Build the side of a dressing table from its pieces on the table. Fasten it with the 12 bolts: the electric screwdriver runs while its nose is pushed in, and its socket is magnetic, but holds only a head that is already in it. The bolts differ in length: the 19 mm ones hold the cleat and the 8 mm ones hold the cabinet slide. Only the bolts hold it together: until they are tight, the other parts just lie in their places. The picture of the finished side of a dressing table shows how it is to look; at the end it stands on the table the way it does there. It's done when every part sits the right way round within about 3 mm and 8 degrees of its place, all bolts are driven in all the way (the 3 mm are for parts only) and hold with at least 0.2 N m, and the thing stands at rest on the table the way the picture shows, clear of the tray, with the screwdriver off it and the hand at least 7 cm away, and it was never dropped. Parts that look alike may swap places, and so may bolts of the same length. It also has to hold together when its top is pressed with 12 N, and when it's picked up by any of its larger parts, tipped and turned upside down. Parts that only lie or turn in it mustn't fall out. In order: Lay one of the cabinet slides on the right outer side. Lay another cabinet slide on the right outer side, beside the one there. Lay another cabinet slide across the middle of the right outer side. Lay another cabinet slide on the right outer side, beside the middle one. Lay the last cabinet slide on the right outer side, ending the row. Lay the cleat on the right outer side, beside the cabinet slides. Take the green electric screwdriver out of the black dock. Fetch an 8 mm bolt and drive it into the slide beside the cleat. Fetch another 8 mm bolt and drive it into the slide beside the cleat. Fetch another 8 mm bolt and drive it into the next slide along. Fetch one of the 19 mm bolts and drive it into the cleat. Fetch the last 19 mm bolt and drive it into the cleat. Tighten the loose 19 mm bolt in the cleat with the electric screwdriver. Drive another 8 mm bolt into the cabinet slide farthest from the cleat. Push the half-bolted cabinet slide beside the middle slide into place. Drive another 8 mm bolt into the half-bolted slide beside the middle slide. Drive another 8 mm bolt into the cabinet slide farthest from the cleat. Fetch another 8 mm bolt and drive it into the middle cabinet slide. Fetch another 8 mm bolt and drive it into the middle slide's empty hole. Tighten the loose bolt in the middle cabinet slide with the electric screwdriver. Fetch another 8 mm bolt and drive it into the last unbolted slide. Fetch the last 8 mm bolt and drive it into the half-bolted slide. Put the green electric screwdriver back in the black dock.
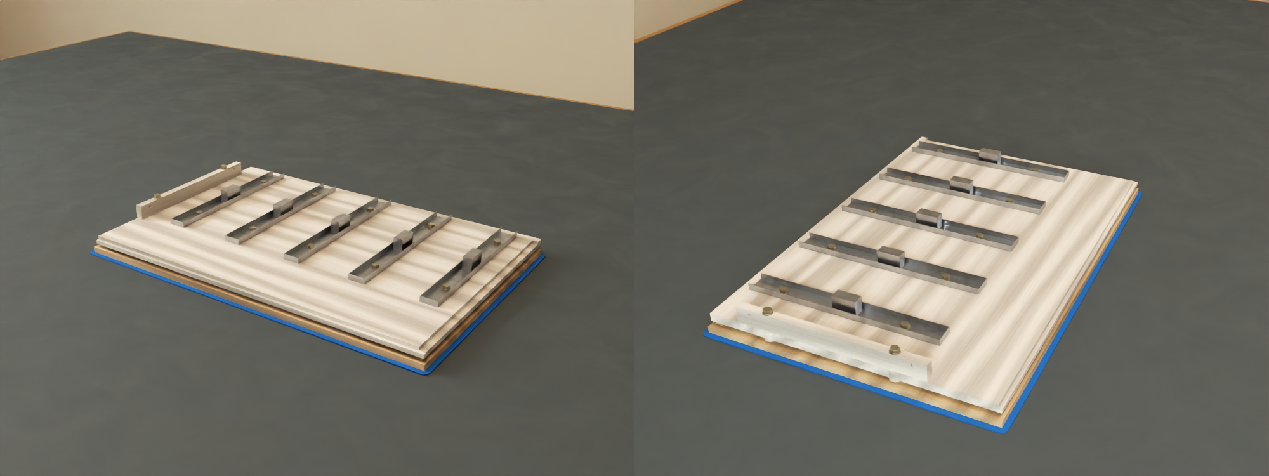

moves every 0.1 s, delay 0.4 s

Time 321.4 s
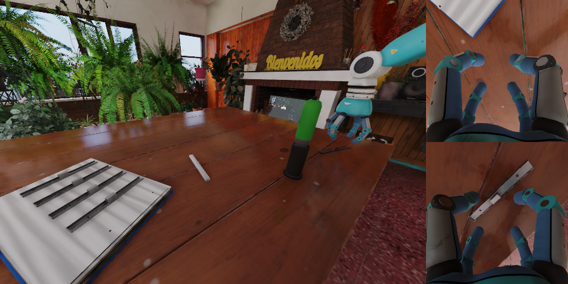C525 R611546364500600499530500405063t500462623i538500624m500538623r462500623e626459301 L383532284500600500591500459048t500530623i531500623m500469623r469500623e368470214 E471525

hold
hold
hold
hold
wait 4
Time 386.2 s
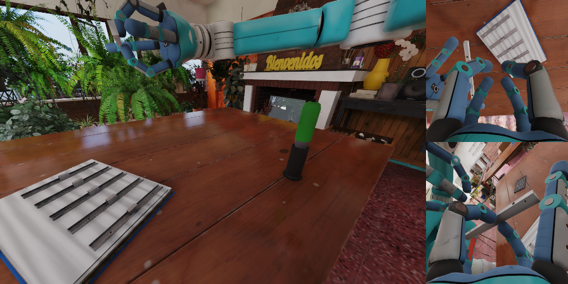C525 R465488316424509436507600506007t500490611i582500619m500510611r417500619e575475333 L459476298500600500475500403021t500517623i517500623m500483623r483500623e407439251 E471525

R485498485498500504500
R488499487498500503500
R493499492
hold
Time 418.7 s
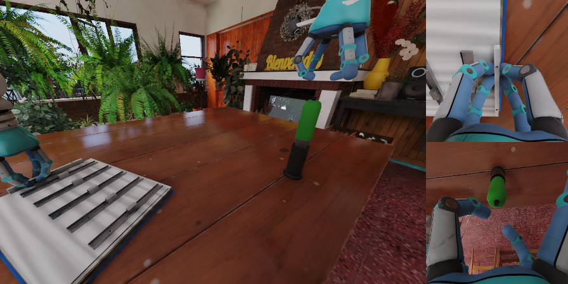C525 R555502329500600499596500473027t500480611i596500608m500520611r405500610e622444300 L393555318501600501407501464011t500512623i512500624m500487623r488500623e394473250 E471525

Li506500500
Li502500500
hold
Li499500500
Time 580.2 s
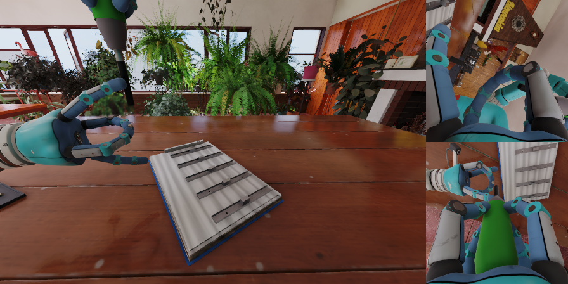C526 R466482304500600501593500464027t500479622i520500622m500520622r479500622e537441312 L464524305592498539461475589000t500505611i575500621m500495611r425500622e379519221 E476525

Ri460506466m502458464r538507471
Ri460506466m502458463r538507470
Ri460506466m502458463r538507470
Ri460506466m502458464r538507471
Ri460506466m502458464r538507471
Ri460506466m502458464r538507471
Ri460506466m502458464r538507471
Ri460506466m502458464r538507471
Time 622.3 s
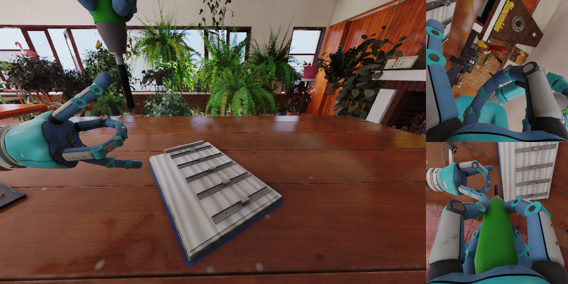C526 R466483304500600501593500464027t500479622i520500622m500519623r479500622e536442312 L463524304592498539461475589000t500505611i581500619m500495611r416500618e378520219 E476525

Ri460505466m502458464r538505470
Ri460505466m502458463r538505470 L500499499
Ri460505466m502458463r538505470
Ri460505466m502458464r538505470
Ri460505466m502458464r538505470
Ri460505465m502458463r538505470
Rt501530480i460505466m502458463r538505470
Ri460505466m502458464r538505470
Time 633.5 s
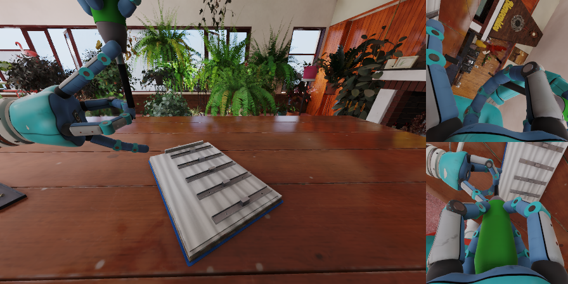C526 R466483304500600501600500498027t500479622i520500622m500519623r479500622e536444313 L466515305592498540461475589000t500505611i581500619m500495611r414500617e377515223 E476525

Ri460505466m502458463r538505470 Lt500500499i504500497r496500496
Ri460505466m502458463r538505470 Li503500498m500502499
Ri460504466m502458463r538505470 Li503500498r496500497
Ri460504466m502458463r538505470 L501499499m500501500
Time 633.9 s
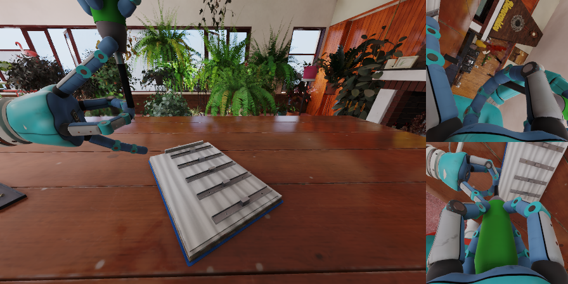C526 R466483304500600501600500498027t500479622i520500622m500519623r479500622e536444313 L466515305592498540461475589000t500505611i586500616m500494611r411500615e377515223 E476525

Ri460504466m502458463r538505470 L501501500
Ri460504466m502458463r538505470 L500504500i501500499
Ri460504466m502458463r538505470 L500505500
Ri460504466m502458462r538505470 L500505500m500501499r499500499
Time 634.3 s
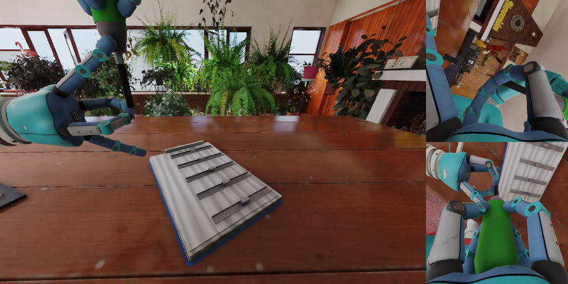C526 R466483304500600501600500498027t500479622i520500622m500519623r479500622e536444313 L466515305592498540461475589000t500506611i592500613m500494611r409500613e377515223 E476525

Ri460504466m502458462r538505470 L500505500
Ri460504466m502458463r538505470 L500506500
Ri460504466m502458463r538505470 L500509500
Ri460504467m502458463r538505471 L500508500
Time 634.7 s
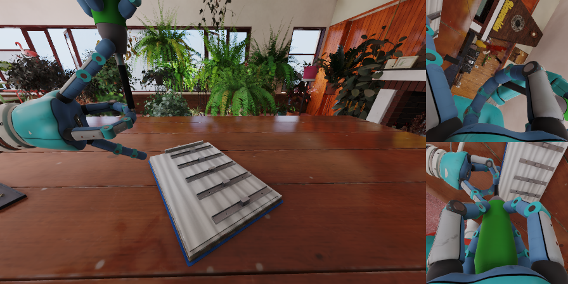C526 R466483304500600501600500498027t500479622i520500622m500519623r479500622e536444313 L466517305592498540461475589000t500506611i592500612m500494611r407500611e378516223 E476525

Ri460504466m502458462r538505470 L501503499
Ri460504466m502458462r538505470 L501500499
Ri460504466m502458463r538505470
Ri460504466m502458463r538505470
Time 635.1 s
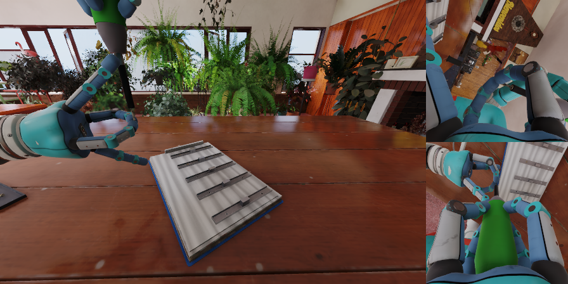C526 R466483304500600501600500498027t500479622i520500622m500519623r479500622e536444313 L466521305592498540461475589000t500505611i593500611m500495611r408500612e379518223 E476525

Ri460504467m502458463r538505471
Ri460504466m502458462r538505470 L500498499
Ri460504466m502458462r538505470
Ri460504467m502458463r538505471
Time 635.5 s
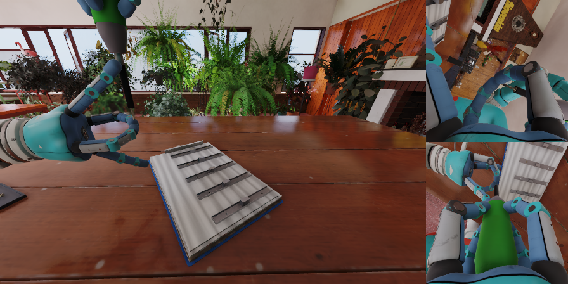C526 R466483304500600501600500498027t500479622i520500622m500519623r479500622e536444313 L466522306592498540461475589000t500505611i593500611m500495611r408500612e380519222 E476525

Ri460504466m502458463r538505470
Ri460504466m502458462r538505470
Ri460504466m502458462r538505470
Ri460504467m502458463r538505471
Ri460504466m502458463r538505470
Ri460504466m502458462r538505470
Ri460504466m502458462r538505470
Ri460504467m502458463r538505471
Ri460504467m502458463r538505471
Ri460504466m502458462r538505470
Ri460504466m502458462r538505470
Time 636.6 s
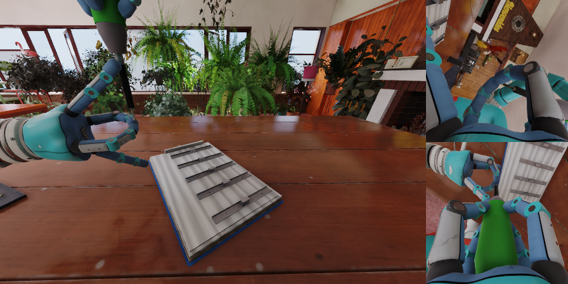C526 R466483304500600501600500498027t500479622i520500622m500519623r479500622e536444313 L466522305592498540461475589000t500505611i593500611m500495611r408500612e380519222 E476525

Ri460504466m502458462r538505470
Ri460504467m502458463r538505471
Ri460504467m502458463r538505471
Ri460504466m502458462r538505470
Ri460504466m502458462r538505470
Ri460504466m502458462r538505470
Ri460504467m502458463r538505471
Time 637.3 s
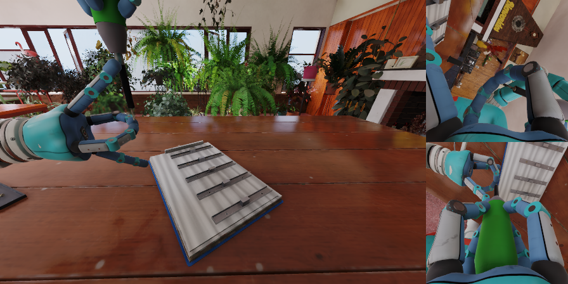C526 R466483304500600501600500498027t500479622i520500622m500519623r479500622e536444313 L466522305592498540461475589000t500505611i593500611m500495611r408500612e380519222 E476525

Ri460504467m502458463r538505471
Ri460504466m502458462r538505470
Ri460504466m502458462r538505470
Ri460504466m502458462r538505470
Ri460504467m502458463r538505471
Ri460504467m502458463r538505471
Ri460504466m502458462r538505470
Ri460504466m502458462r538505470
Rt501530479i460504466m502458462r538505470
Ri460504467m502458463r538505471
Ri460504467m502458463r538505471
Ri460504466m502458462r538505470
Ri460504466m502458462r538505470
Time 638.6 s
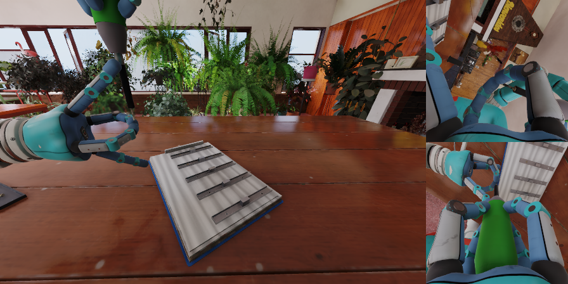C526 R466483304500600501600500498027t500479622i520500622m500519623r479500622e536444313 L466522305592498540461475589000t500505611i593500611m500495611r408500612e380519222 E476525

Ri460504467m502458463r538505471
Ri460504467m502458463r538505471
Ri460504466m502458462r538505470
Ri460504466m502458462r538505470
Ri460504467m502458463r538505471
Ri460504467m502458463r538505471 L496499497r497500497
Ri460504466m502458462r538505470 L487499493t500502500i502500499m500498500
Ri460504466m502458462r538505470 L476499490500500501500t500505500i503500497m500495500
Ri460504466m502458462r538505470 L466500487500500504500t500506501m500494501r498500498
R502499503501501500500i460504467m502458463r538505471 L460503487500500511500i502500498r498500498
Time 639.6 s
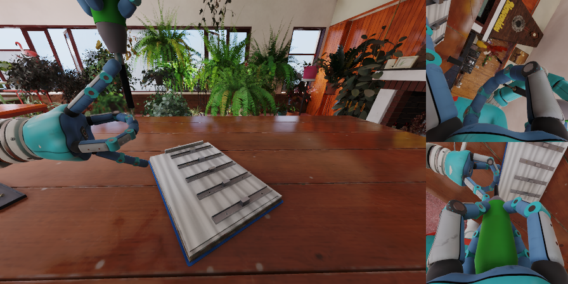C526 R466483304500600501600500498027t500479622i520500622m500519623r479500622e536444313 L466522305592498540461475589000t500505611i593500611m500495611r408500612e380519222 E476525

R505502511501502500500i460504467m502458463r538505471 L457507491500501522500
R509505522500504500500i460504466m502458462r538505470 L457509495500503530500t500501500
R512508533500506500500i460504466m502458462r538505470 L457509497500504532500r496500497
R514511539500507500500i460504466m502458462r538505470 L458510497499505532500i503500497
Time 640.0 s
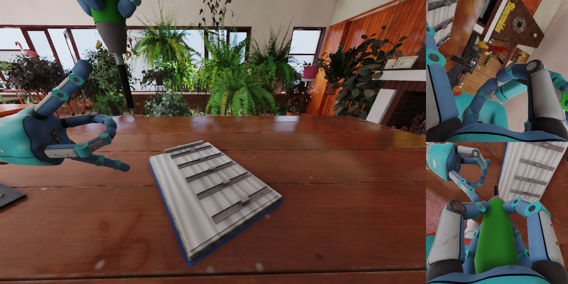C526 R466483304500600501600500498027t500479622i520500622m500519623r479500622e536444313 L456522302592501540462474589005t500510611i594500611m500491611r409500613e375517216 E476525

R515512542500507500500i460504467m502458463r538505471 L458510497498506531500
R516512543500508500500i460504466m502458462r538505470 L458510497498507531500r497500497
R516512543501508500500i460504466m502458462r538505470 L459510497497509531500i503500497r497500497e500466510
R515512542501508501500i460504466m502458462r538505470e509508505 L458510497496510531500r497500497
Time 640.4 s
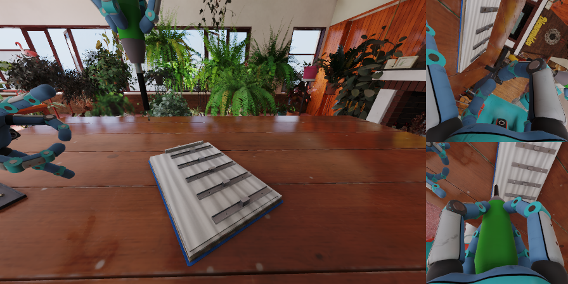C526 R469486313500600501600500492027t500479622i520500622m500519623r479500622e540447315 L437528299585537537478462590010t500512611i594500610m500489612r410500614e365496213 E476525

R516512544500508500500i460504466m502458462r538505470 L458510497495511531500
R515511543500507500500i460504467m502458462r538505471 L459510497494511530500
R514514540501507500500i460504467m502458462r538505471 L459512497493512529500
R512515535501507500500i460504467m502458462r538505471 L462512498492512527500
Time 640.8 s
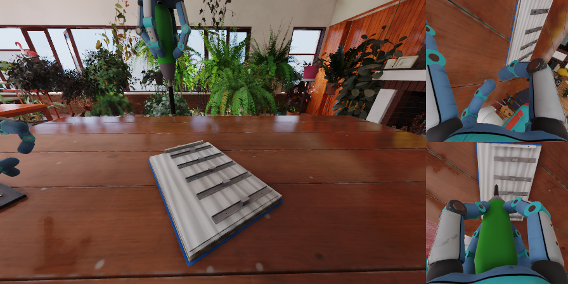C526 R476492333500600501598500481027t500479622i520500622m500519623r479500622e546452319 L417534298562574527507461592010t500512611i594500610m500489612r407500611e363479216 E476525

R510519525500505500500i460504466m502458461r538505470 L468513498491511525500
R506523514i460504466m502458461r538505470 L476517499493509519500
R503526506501501500500i460504466m502458462r538505470 L486523499497504510500
R501523501i460504467m502458463r538505471 L494525498
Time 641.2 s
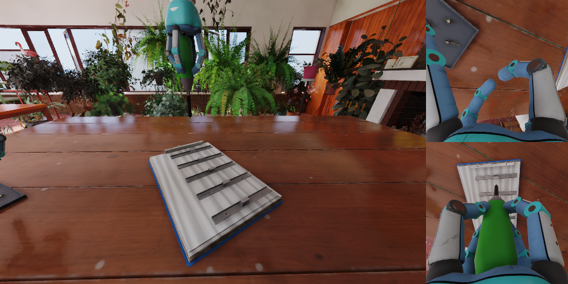C526 R482499352500600501595500469027t500479622i520500622m500519623r479500622e547456320 L398540297526596511537479591010t500512611i594500610m500489612r407500611e366471222 E476525

R500518498i460504467m502458463r538505471 L499520499500500500500
R500511498i460504466m502458462r538505470 L500512500
Ri460504466m502458462r538505470 L501505499
Ri460504466m502458462r538504470 L501500499
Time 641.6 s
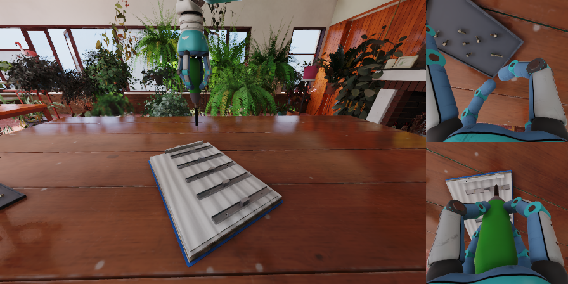C526 R485511360500600501593500465027t500479622i520500622m500519622r479500622e546462321 L386549296500600500551500586010t500512611i594500610m500489612r407500611e369472229 E476525

Ri460504467m502458463r538504471
Ri460504467m502458463r538504471
Ri460504466m502458462r538504470
Ri460504466m502458462r538504470
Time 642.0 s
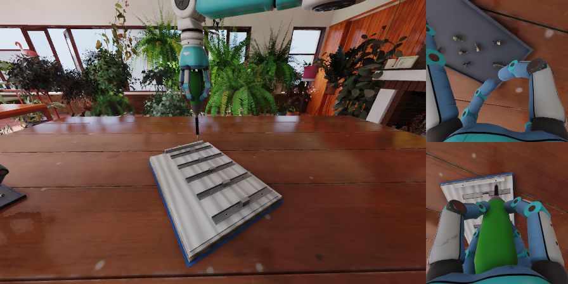C526 R485517360500600501593500464027t500479622i520500622m500519622r479500622e547465322 L385555296500600500551500586010t500512611i594500610m500489612r407500611e370476230 E476525

Ri460504466m502458462r538504470
Ri460504467m502458463r538504471
Ri460504467m502458463r538504471
Ri460504466m502458462r538504470
Ri460504466m502458462r538504470
Ri460504466m502458462r538504470
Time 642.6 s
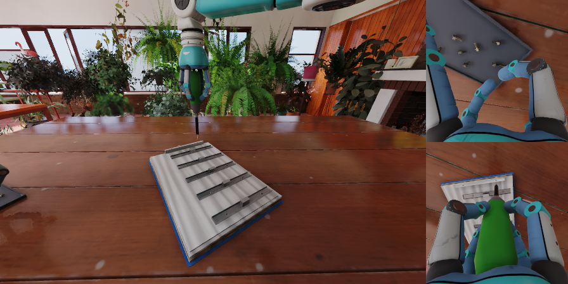C526 R485517360500600501593500464027t500479622i520500622m500519623r479500622e547465322 L385555296500600500551500586010t500512611i594500610m500489612r407500611e370476230 E476525

Ri460504467m502458463r538504471
Ri460504467m502458463r538504471
Ri460504466m502458462r538504470
Ri460504466m502458462r538504470
Ri460504466m502458462r538504470
Ri460504466m502458462r538504470
Ri460504466m502458462r538504470
Ri460504466m502458462r538504470
Ri460504466m502458462r538504470
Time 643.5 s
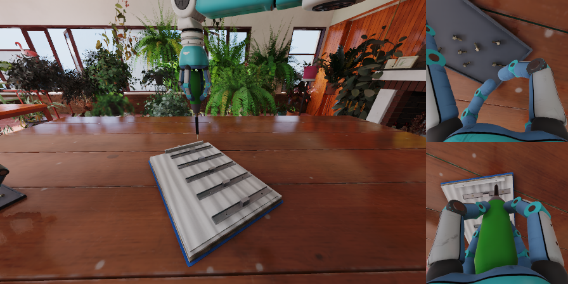C526 R485517360500600501593500464027t500479622i520500622m500519622r479500622e547465322 L385555296500600500551500586010t500512611i594500610m500489612r407500611e370476230 E476525

Ri460504466m502458462r538504470
Ri460504466m502458462r538504470
Ri460504466m502458462r538504470
Ri460504466m502458462r538504470
Ri460504466m502458462r538504470
Ri460504466m502458462r538504470
Ri460504466m502458462r538504470
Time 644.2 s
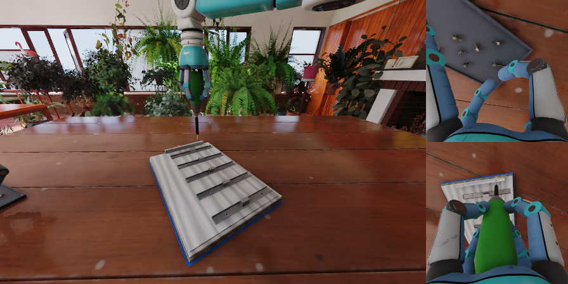C526 R485517360500600501593500464027t500479622i520500622m500519622r479500622e547465322 L385555296500600500551500586010t500512611i594500610m500489612r407500611e370476230 E476525

Ri460504466m502458462r538504470
Ri460504466m502458462r538504470
Ri460504466m502458462r538504470
Ri460504466m502458462r538504470
Ri460504466m502458462r538504470
Ri460504466m502458462r538504470
Ri460504466m502458462r538504470
Ri460504466m502458462r538504470
Ri460504466m502458462r538504470
Ri460504466m502458462r538504470
